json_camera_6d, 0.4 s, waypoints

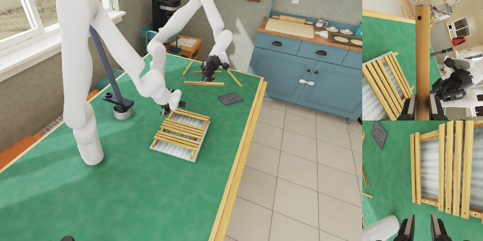R -51 -74 1098, 19 19 96, -31 94 -13, 21. L 122 -207 1145, -40 83 -39, -40 -54 -74, 15. Camera 889, 5 -74 -67
{"right": {"position": [-0.051, -0.074, 1.098], "rotation": [0.931, 0.271, -0.243, -0.308, 0.943, -0.128], "gripper": 0.021}, "left": {"position": [0.122, -0.207, 1.145], "rotation": [0.825, 0.134, -0.549, -0.403, -0.540, -0.739], "gripper": 0.015}}

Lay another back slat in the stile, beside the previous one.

{"right": {"position": [-0.049, -0.088, 1.049], "rotation": [0.922, 0.290, -0.255, -0.253, 0.953, 0.169], "gripper": 0.025}, "left": {"position": [0.095, -0.188, 1.059], "rotation": [0.913, 0.252, -0.319, -0.056, -0.699, -0.713], "gripper": 0.012}}
